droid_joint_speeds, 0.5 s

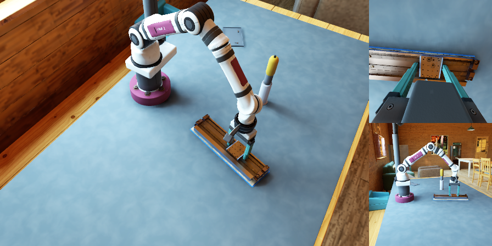R joints 10 49 88 -13 50 -97, 449 -81 33, -1 0 -100, 96 -28 -1, 65. Camera 606 -670 946, -33 51 -80, 84 55 0

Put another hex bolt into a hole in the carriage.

[-0.09, -0.18, 0.16, -0.01, 0.03, 0.16, 0.68]
